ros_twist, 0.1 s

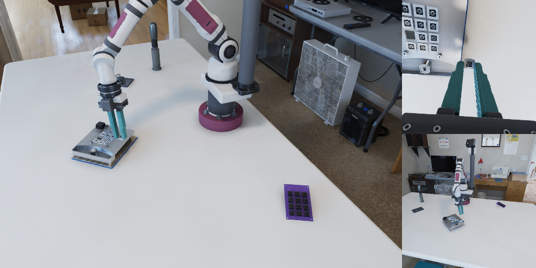R 393 82 92, -2 15 -99, -78 61 11, 16. Camera 478 984 721, -30 -75 -59, -93 38 0

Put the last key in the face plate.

twist: {linear: {x: 0.131, y: -0.179, z: -0.019}, angular: {x: -0.05, y: 0.01, z: -0.09}}
gripper: {position: 0.010}
